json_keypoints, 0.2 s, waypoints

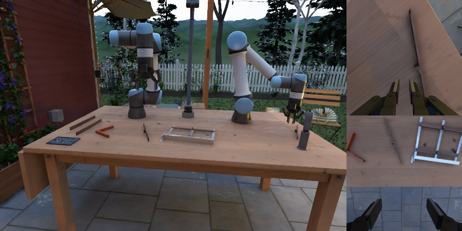R 607 -193 324, 0 1 -100, 0 100 1, 85. L 249 695 86, -1 -1 -100, 60 80 -1, 20. Camera 1563 52 470, -95 -11 -28, -12 99 1
{"right": {"points": [607.3, -194.4, 443.7, 607.4, -245.8, 323.1, 607.3, -140.6, 324.2]}, "left": {"points": [250.0, 696.4, 205.7, 260.9, 711.3, 85.5, 237.0, 679.4, 86.0]}}

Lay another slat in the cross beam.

{"right": {"points": [607.5, -194.1, 443.7, 607.4, -245.7, 323.3, 607.4, -140.5, 324.1]}, "left": {"points": [236.6, 734.1, 198.6, 245.5, 751.8, 78.5, 225.9, 715.8, 78.7]}}
